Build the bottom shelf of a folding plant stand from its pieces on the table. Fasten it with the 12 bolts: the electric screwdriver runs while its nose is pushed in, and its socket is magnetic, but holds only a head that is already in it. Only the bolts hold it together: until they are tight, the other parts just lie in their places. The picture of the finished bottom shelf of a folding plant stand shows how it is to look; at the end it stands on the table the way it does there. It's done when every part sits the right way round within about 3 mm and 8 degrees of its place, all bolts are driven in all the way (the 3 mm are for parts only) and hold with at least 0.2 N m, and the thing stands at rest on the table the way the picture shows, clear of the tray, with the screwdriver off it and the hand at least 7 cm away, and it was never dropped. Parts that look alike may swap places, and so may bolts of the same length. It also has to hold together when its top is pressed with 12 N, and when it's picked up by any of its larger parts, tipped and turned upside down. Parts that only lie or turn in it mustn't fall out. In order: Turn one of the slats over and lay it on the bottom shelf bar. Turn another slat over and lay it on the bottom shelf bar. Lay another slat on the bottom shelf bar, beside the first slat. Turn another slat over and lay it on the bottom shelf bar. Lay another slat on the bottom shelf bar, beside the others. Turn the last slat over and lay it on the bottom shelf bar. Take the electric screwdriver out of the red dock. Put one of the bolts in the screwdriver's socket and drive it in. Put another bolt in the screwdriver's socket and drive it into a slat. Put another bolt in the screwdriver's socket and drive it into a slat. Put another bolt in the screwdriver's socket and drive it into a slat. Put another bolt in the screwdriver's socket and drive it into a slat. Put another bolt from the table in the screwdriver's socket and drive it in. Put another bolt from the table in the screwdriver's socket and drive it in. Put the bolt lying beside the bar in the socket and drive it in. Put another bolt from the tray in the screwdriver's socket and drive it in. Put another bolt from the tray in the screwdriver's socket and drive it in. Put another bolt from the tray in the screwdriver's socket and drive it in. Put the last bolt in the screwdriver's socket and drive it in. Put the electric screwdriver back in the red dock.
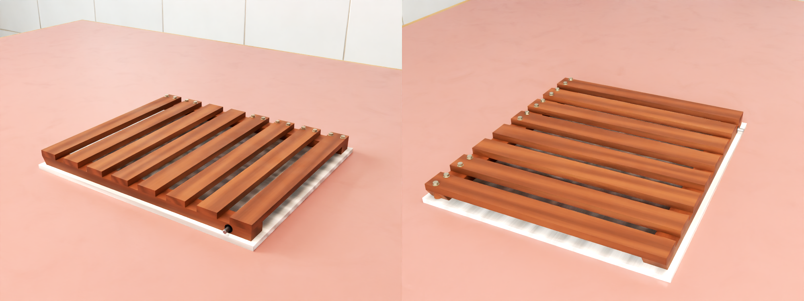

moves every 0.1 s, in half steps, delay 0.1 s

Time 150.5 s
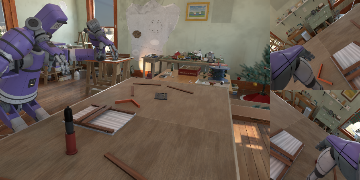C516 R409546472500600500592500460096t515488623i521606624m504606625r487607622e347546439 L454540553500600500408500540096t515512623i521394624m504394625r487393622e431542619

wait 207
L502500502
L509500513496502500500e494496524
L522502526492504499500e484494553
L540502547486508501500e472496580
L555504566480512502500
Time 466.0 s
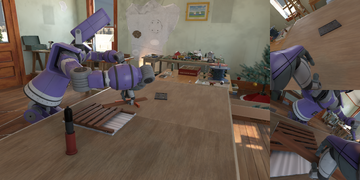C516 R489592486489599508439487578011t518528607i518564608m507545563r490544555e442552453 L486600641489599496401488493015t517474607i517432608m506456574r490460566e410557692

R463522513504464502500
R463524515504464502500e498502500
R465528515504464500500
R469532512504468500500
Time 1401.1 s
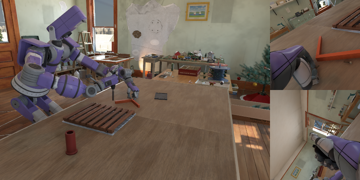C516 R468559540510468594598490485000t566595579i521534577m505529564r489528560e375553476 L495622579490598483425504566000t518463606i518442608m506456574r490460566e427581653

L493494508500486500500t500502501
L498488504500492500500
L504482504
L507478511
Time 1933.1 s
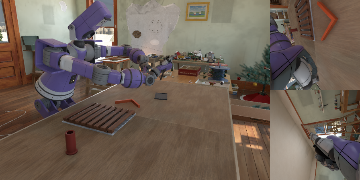C516 R551533556515427567599507486000t567595580i521535577m505529562r489527557e455556499 L531586563573555460562472573000t518460606i519448608m507455563r490457556e479538663

hold
L498500500500500500500
L500500500
hold
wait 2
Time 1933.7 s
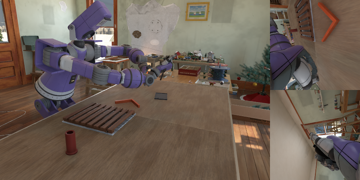C516 R551533556515427567599507486000t567595580i521535577m505529562r489527557e455556499 L530586563573555460562472574000t518460606i519448608m507455563r490457556e479538663

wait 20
Li503514491
hold
hold
Lt502483488
hold
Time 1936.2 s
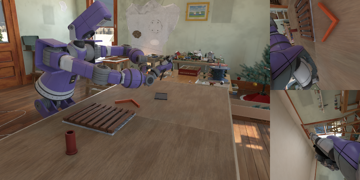C516 R551533556515427567599507486000t567595580i521535577m505529562r489527557e455556499 L530586562573555460562472573000t517460606i519448608m507455563r490457556e479538663

hold
hold
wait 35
L500500500500498500500
L502502498500494498500
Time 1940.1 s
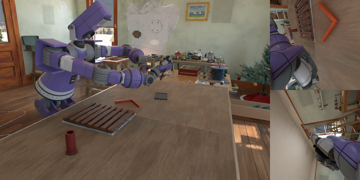C516 R551533556515427567599507486000t567595580i521535577m505529562r489527557e455556499 L530586563573555460561472574000t517460607i519448608m507455563r490457556e479538663

L502502496502490494500
L507506492505482490500
L509508489505474486500
L511508487505470484500
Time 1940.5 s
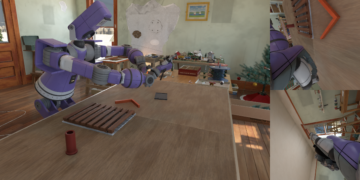C516 R551533556515427567599507486000t567595580i521535577m505529562r489527557e455556499 L531587562580552469552467579000t517460607i519448608m507455563r490457556e480538662

L513506487505468482500e524510472
L513506487503468482500
L513504487503468482500
L511506489505468484500
